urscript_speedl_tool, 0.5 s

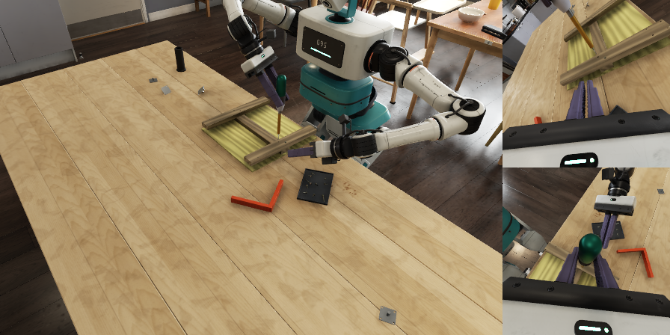R 96 628 1066, 52 79 -32, -53 0 -85, 32. L 134 767 961, -69 52 51, 72 42 55, 6. Base. Camera 839, 0 65 76, 100 1 0

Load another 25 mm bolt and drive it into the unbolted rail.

speedl(in_tool([0.000, 0.000, 0.000, 0.00, 0.00, 0.00]), a=5) # right
rq_move(255) # right
speedl(in_tool([-0.113, -0.004, -0.098, -0.31, -1.01, 0.82]), a=5) # left
rq_move(239) # left
set_base([0.000, 0.000, 0.000])
